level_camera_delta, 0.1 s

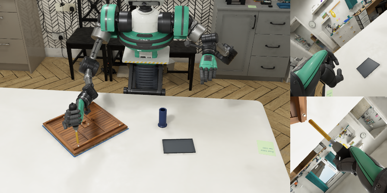R -363 833 1114, -83 1 -56, 55 19 -81, 0, tips 36 65 102, 20 38 69, 5 36 70, -9 30 67, -21 28 66. L 256 743 1280, -5 96 -27, 18 28 94, 5, tips 17 -33 107, 18 -61 108, 6 -43 74, -10 -40 66, -21 -39 59. Base. Camera 1027, 0 53 85, 100 0 0

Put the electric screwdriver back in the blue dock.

R507486503500500499500t498506496i501508487m500507482r498512483l498512481 L500500500500500500501i500500500m500500500r500500499l500500499
